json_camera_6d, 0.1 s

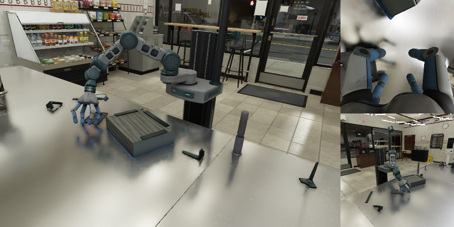R -459 43 1209, -10 99 -9, -75 -13 -65, 85, tips 0 -52 158, 52 0 158, 0 52 157, -52 0 157. Base. Camera 1358, 5 -91 -41
{"arm": {"position": [-0.459, 0.043, 1.209], "rotation": [0.653, -0.005, -0.757, -0.751, -0.130, -0.647], "gripper": 0.085, "thumb": [0.000, -0.052, 0.158], "index": [0.052, 0.000, 0.158], "middle": [0.000, 0.052, 0.157], "ring": [-0.052, 0.000, 0.157]}, "base": [0.000, 0.000, 0.000]}

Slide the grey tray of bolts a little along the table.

{"arm": {"position": [-0.458, 0.044, 1.212], "rotation": [0.654, -0.009, -0.756, -0.750, -0.138, -0.647], "gripper": 0.086, "thumb": [0.000, -0.053, 0.157], "index": [0.052, 0.000, 0.158], "middle": [0.000, 0.053, 0.157], "ring": [-0.052, 0.000, 0.157]}, "base": [0.000, 0.000, 0.000]}
